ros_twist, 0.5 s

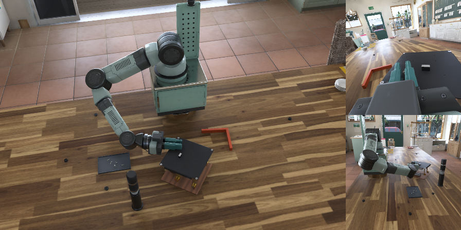R 360 -63 129, 30 95 0, 95 -30 0, 12. Camera 1272 -223 1213, -71 11 -70, 18 98 -3

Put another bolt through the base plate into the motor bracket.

twist: {linear: {x: 0.034, y: -0.057, z: 0.058}, angular: {x: -0.20, y: 0.08, z: -0.43}}
gripper: {position: 0.015}
